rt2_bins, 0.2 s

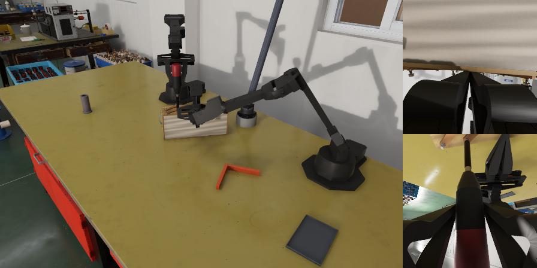R 337 -102 271, 45 61 -65, -81 59 -1, 36. L 276 -64 135, -56 -77 -31, 81 -59 -1, 0. Camera 1002 781 664, -58 -64 -50, -74 67 1

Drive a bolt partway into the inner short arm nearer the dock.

0 128 128 128 128 128 128 154 128 128 128 128 128 128 255
